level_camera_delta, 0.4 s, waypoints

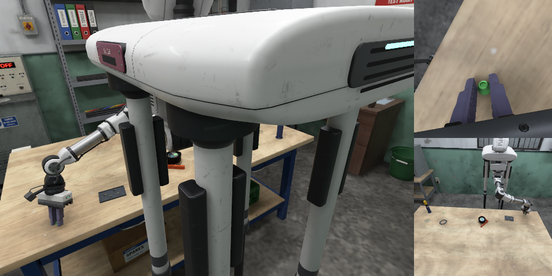R -587 651 674, -6 96 -28, -98 0 21, 18. Base. Camera 678, -1 42 91, 100 2 0

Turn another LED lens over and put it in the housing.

R499501496534499493497 B500500500
